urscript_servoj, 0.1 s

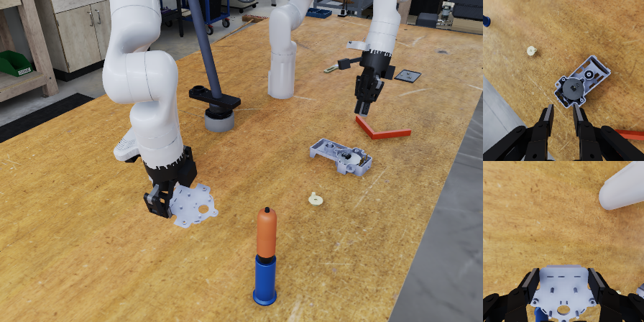R joints -48 22 -1 112 -5 63 59, 274 -526 164, -15 27 -95, -14 95 29, 70. L joints 8 30 -24 100 -11 43 122, 462 33 179, 0 -37 -93, -61 74 -29, 30. Camera 752 -1003 692, -46 69 -56, 84 55 -1
servoj([-0.8374, 0.3804, -0.0192, 1.9586, -0.0787, 1.1061, 1.0242]) # right
rq_move(45) # right
servoj([0.1398, 0.5227, -0.4189, 1.7391, -0.1836, 0.7473, 2.1246]) # left
rq_move(165) # left

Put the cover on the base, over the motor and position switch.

servoj([-0.8006, 0.3842, -0.0220, 1.9247, -0.1696, 1.2160, 0.8873]) # right
rq_move(75) # right
servoj([0.0589, 0.5112, -0.4511, 1.7656, -0.2914, 0.7329, 2.1101]) # left
